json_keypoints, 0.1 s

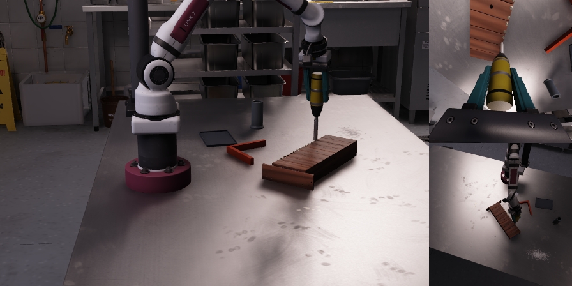R 448 168 177, 14 24 -96, -86 50 0, 37. Camera 49 -1636 621, 6 95 -30, 100 -6 -1
{"arm": {"points": [431.1, 139.4, 291.8, 472.8, 154.0, 176.6, 423.6, 182.7, 176.5]}}

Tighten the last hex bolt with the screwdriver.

{"arm": {"points": [431.2, 139.7, 289.7, 468.7, 156.6, 174.6, 427.9, 180.5, 174.5]}}
